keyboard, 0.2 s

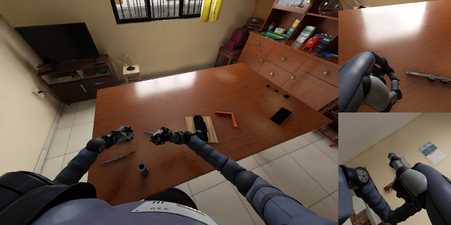R -47 428 180, -48 -27 -83, -58 -62 53, 0, tips 65 96 78, 22 42 85, 5 39 79, -11 37 75, -29 43 74. L -217 619 336, 59 80 14, 25 -1 -97, 0, tips 19 -41 106, 19 -54 107, 7 -45 63, -10 -43 56, -22 -42 51. Base. Head 9 50. Camera 697, 0 77 64, 100 0 0

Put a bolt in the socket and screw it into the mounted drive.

R> a6 f2 w1 L> d8 s6 e4 l2
